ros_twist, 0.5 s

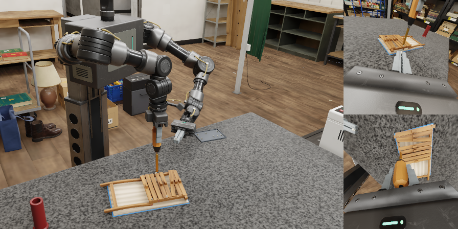R 495 -257 205, 0 0 -100, 74 -68 0, 31. L 489 -77 100, 17 -97 -16, -98 -17 0, 2. Base. Camera 1045 -1163 829, -43 79 -44, 87 50 5

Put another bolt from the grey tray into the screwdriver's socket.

right_twist: {linear: {x: 0.002, y: -0.004, z: 0.000}, angular: {x: 0.00, y: 0.00, z: 0.00}}
right_gripper: {position: 0.000}
left_twist: {linear: {x: 0.000, y: 0.000, z: 0.000}, angular: {x: 0.00, y: 0.00, z: 0.00}}
left_gripper: {position: 0.003}
cmd_vel: {linear: {x: 0.000, y: 0.000}, angular: {z: 0.000}}
